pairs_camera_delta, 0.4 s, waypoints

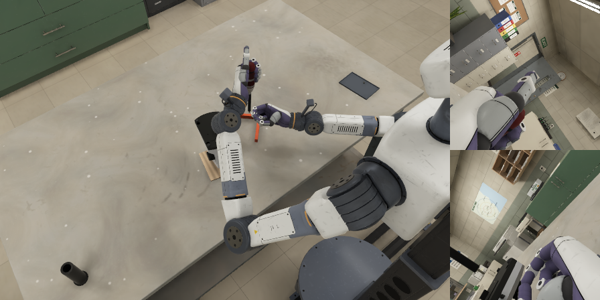R 100 -107 1270, -87 38 -31, -49 -71 51, 0, tips 18 41 106, 19 52 107, 6 44 68, -10 42 60, -22 40 55. L 128 -257 1075, 89 -46 6, 44 78 -45, 0, tips 68 -94 79, 22 -40 78, 5 -38 75, -11 -36 71, -29 -46 74. Base. Camera 1165, -6 -58 -81

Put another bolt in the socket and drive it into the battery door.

R: position x=-40 y=+14 z=-37 rotation rx=+4.7 ry=+15.3 rz=-24.3 grip=+1 thumb thumb_x=+0 thumb_y=+1 thumb_z=-1 index index_x=+0 index_y=-1 index_z=-1 middle middle_x=+0 middle_y=+0 middle_z=-1 ring ring_x=+0 ring_y=+0 ring_z=-1 little little_x=+0 little_y=+0 little_z=+0 | L: position x=-88 y=+23 z=-8 rotation rx=-0.2 ry=-6.4 rz=-8.7 thumb thumb_x=-4 thumb_y=-2 thumb_z=+1 index index_x=+0 index_y=+0 index_z=-4 middle middle_x=+0 middle_y=-1 middle_z=-5 ring ring_x=+0 ring_y=-1 ring_z=-4 little little_x=+0 little_y=+0 little_z=-1 | base forward=+0 left=+0 turn_left=+0.0
